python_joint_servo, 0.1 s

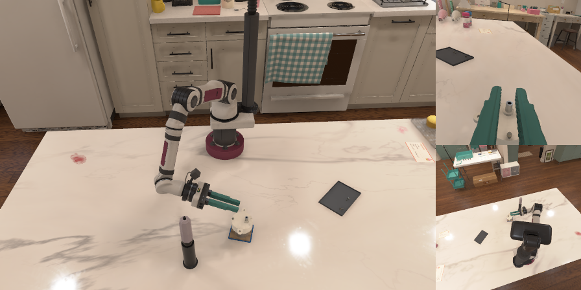R joints 29 61 90 38 104 -5, 443 14 127, 24 94 -22, 97 -24 2, 17. Camera 1133 -48 964, -77 1 -64, 3 100 -2
arm.servo_j([0.511, 1.061, 1.567, 0.666, 1.813, -0.090])
arm.gripper.move(0.017)

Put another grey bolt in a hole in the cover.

arm.servo_j([0.405, 1.020, 1.546, 0.569, 1.781, -0.116])
